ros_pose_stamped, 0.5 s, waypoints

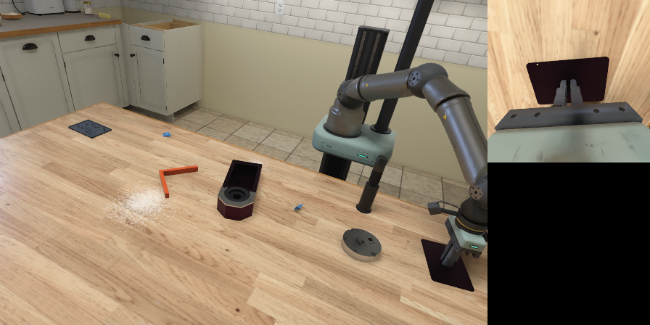R 580 403 15, 0 0 -100, -98 -19 0, 7. Base. Camera 1336 132 617, -77 -35 -53, -46 89 8
pose: {position: {x: 0.5796, y: 0.4026, z: 0.0145}, orientation: {x: -0.772, y: 0.636, z: -0.001, w: 0.001}}
gripper: {position: 0.0070}
base: {forward: 0.0000, left: 0.0000, turn_left: 0.000}

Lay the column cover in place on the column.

pose: {position: {x: 0.5786, y: 0.4029, z: 0.0277}, orientation: {x: -0.772, y: 0.636, z: 0.000, w: 0.001}}
gripper: {position: 0.0000}
base: {forward: 0.0000, left: -0.0002, turn_left: 0.000}
